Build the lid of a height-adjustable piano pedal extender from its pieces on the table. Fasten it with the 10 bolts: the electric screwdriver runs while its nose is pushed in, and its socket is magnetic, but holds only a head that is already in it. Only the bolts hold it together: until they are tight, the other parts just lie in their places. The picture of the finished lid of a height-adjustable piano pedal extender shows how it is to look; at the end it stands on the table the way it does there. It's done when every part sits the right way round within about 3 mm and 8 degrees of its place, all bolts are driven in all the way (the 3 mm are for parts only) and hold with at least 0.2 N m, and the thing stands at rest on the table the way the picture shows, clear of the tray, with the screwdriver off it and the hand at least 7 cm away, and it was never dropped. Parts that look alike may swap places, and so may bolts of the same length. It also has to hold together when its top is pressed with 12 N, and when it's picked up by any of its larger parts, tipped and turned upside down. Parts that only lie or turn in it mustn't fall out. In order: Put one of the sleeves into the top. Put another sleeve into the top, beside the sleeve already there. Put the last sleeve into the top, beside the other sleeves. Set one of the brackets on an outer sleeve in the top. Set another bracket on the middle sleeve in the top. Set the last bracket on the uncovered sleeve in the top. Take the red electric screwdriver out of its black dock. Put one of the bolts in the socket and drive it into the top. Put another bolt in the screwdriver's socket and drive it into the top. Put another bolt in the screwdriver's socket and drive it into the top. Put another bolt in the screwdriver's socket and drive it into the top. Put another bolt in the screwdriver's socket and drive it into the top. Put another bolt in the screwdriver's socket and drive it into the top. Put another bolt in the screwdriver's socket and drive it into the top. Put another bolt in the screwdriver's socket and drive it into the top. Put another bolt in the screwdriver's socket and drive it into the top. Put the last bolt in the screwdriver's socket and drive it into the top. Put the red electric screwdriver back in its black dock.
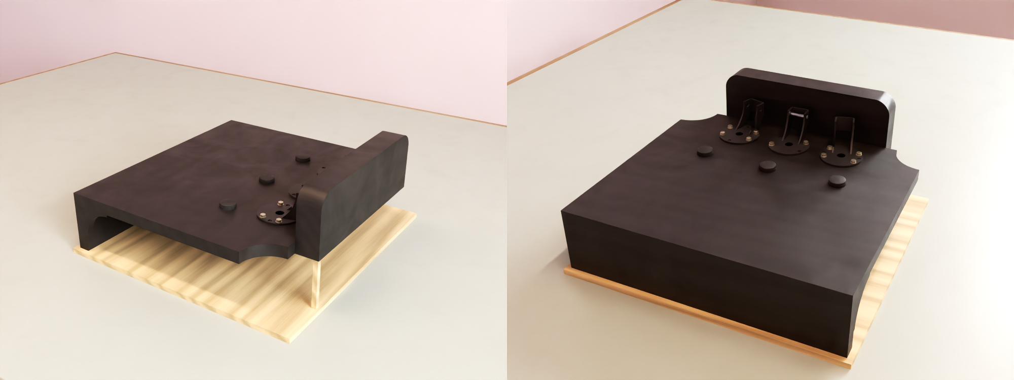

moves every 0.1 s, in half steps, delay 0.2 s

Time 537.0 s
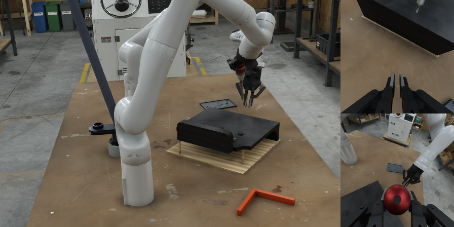C523 R563633676489561578593478530037e515540586 L579689719481587454402485513010e534579785

R466470407483488506500 L491502520511468518500
R466480407481488505500 L491500520511470518500
R462490405481488505500 L491500520512470516500
R459496406481488505500 L492502518512468516500
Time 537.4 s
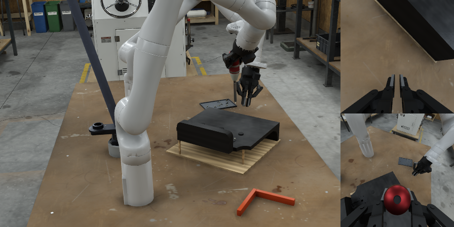C523 R555626657481571568591486540037e504535580 L577690723480588457405472487010e533576782

R460508408483488506500 L491502520512468516500
R464520417484488504500 L491500520510468515500
R471536433485490505500 L490498517511468513500
R478546453486492504500 L489496519513468514500
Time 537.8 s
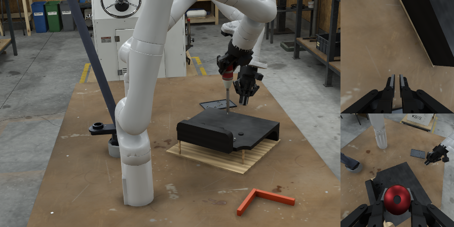C523 R547626637474578557587494548037e498532576 L575690727479589460415464463010e532572779

R485548473 L487496518512468516500
R493542489 L488498521512468516500
R498530496497498501500 L489496519511468513500
R498520499 L488496516511468513500
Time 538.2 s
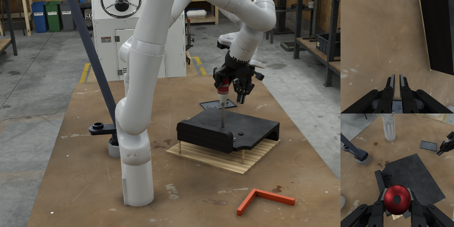C523 R543635629470581550585500552037e499532575 L573689731479590462431459440010e530568776

R498510499 L487496518511468513500
L488494516511468513500
L487496518513466514500
L486498520513466514500
